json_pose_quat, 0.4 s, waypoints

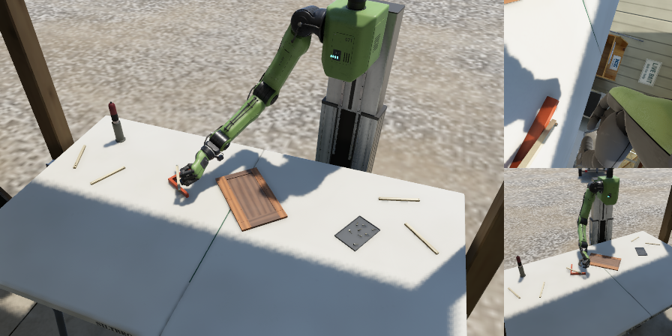R 589 -428 85, 59 -72 -38, 77 64 -3, 4, tips 18 33 106, 19 61 108, 6 43 74, -10 40 66. Base. Camera 1473 496 1197, -64 -42 -65, -54 84 -1
{"arm": {"position": [0.589, -0.428, 0.085], "rotation": [0.500, 0.343, 0.756, -0.247], "gripper": 0.004, "thumb": [0.018, 0.033, 0.106], "index": [0.019, 0.061, 0.108], "middle": [0.006, 0.043, 0.074], "ring": [-0.010, 0.040, 0.066]}, "base": [0.000, 0.000, 0.000]}

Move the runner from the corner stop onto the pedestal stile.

{"arm": {"position": [0.577, -0.445, 0.083], "rotation": [0.393, 0.508, 0.749, -0.163], "thumb": [0.018, 0.033, 0.107], "index": [0.018, 0.061, 0.108], "ring": [-0.010, 0.040, 0.065]}}
